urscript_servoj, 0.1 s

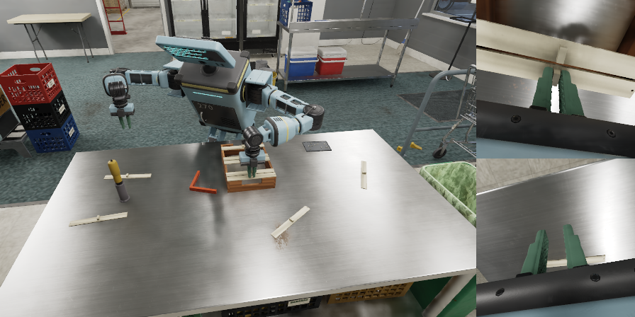R joints 121 76 -81 122 -84 99 16, 411 -371 941, 0 -1 -100, -50 86 -1, 22. L joints 113 70 -88 119 -95 87 -102, 438 348 850, 0 1 -100, -51 86 0, 10. Torso joints 363. Base. Camera 1382 661 1681, -74 -30 -60, -37 93 0
servoj([2.1197, 1.3297, -1.4119, 2.1295, -1.4719, 1.7246, 0.2824]) # right
rq_move(205) # right
servoj([1.9661, 1.2301, -1.5315, 2.0695, -1.6587, 1.5192, -1.7724]) # left
rq_move(231) # left
set_torso([0.363])
set_base([0.000, 0.000, 0.0000])

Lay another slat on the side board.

servoj([2.1193, 1.3314, -1.4114, 2.1295, -1.4714, 1.7212, 0.2803]) # right
servoj([1.9641, 1.2273, -1.5339, 2.0684, -1.6628, 1.5190, -1.7702]) # left
rq_move(205) # left
